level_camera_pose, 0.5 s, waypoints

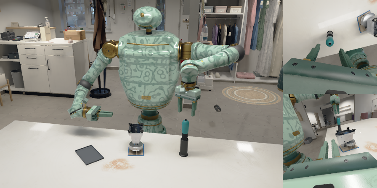R -177 587 1249, 98 0 -19, -19 0 -98, 12. L 216 492 1076, 0 100 0, -76 0 65, 62. Base. Camera 735, 0 35 94, 100 0 0
R456647562598500481481500402012 L554623519500600500424500565062 B500500500

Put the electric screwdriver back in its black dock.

L554617519500600500424500565062
